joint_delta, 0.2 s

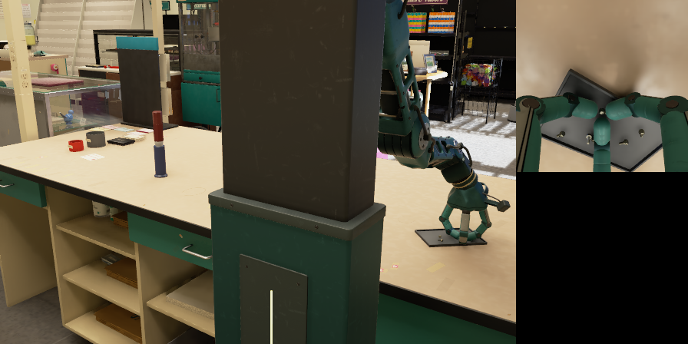R joints 3 26 52 -34 -51 -122, 556 -72 1, 0 0 -100, -70 72 0, 11, tips 0 -14 136, 12 7 135, -12 7 136. Torso joints 740. Base. Camera -713 -377 543, 77 57 -28, 60 -80 -1

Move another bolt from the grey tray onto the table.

R500500495499504503502t500500500i501501502m499501501 B500500500
